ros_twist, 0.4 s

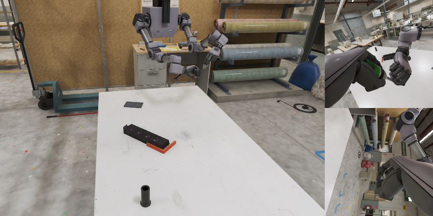R 648 1 271, 55 67 -50, -65 72 24, 0, tips 16 39 108, 21 51 109, 5 45 65, -12 42 58, -28 39 53. L 649 49 379, -11 -41 -91, -67 71 -24, 28, tips 14 -25 124, 22 -68 125, 5 -68 125, -12 -43 56, -28 -40 51. Base. Camera 1950 -1024 831, -78 43 -45, 47 88 2

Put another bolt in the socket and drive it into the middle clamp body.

right_twist: {linear: {x: 0.000, y: 0.000, z: 0.000}, angular: {x: 0.00, y: 0.00, z: 0.00}}
right_gripper: {position: 0.000}
right_thumb: {thumb_x: 0.000, thumb_y: 0.000, thumb_z: 0.000}
right_index: {index_x: 0.000, index_y: 0.000, index_z: 0.000}
right_middle: {middle_x: 0.000, middle_y: 0.000, middle_z: -0.002}
right_ring: {ring_x: 0.000, ring_y: 0.002, ring_z: -0.002}
right_little: {little_x: 0.000, little_y: 0.001, little_z: -0.002}
left_twist: {linear: {x: 0.002, y: -0.002, z: 0.002}, angular: {x: 0.02, y: 0.28, z: 0.56}}
left_gripper: {position: 0.013}
left_thumb: {thumb_x: 0.000, thumb_y: 0.000, thumb_z: 0.000}
left_index: {index_x: 0.000, index_y: 0.000, index_z: 0.000}
left_middle: {middle_x: 0.000, middle_y: 0.000, middle_z: 0.000}
left_ring: {ring_x: 0.000, ring_y: 0.000, ring_z: 0.000}
left_little: {little_x: 0.000, little_y: 0.000, little_z: 0.000}
cmd_vel: {linear: {x: 0.000, y: 0.000}, angular: {z: 0.000}}
